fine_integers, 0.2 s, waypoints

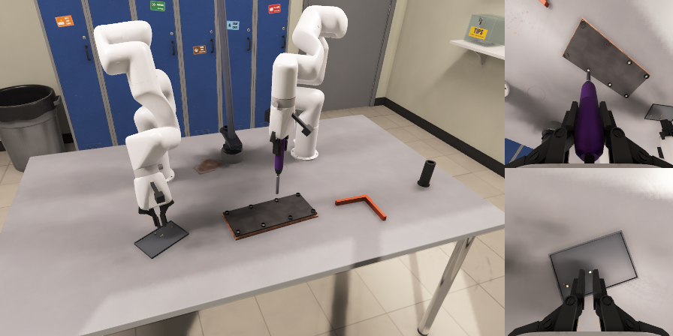R 405 -356 61, 48 10 -87, 21 -98 0, 11. L 368 65 250, 1 0 -100, 64 -77 0, 30. Camera 1318 -363 816, -80 28 -54, 32 95 2
40464,-35565,6144,-29714,-3182,-7767,1082,36845,6538,24953,-29542,-10667,-93,2963

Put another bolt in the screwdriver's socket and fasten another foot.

40586,-37664,5036,-29942,-2163,-8022,1082,36846,6534,25046,-29542,-10674,-97,0
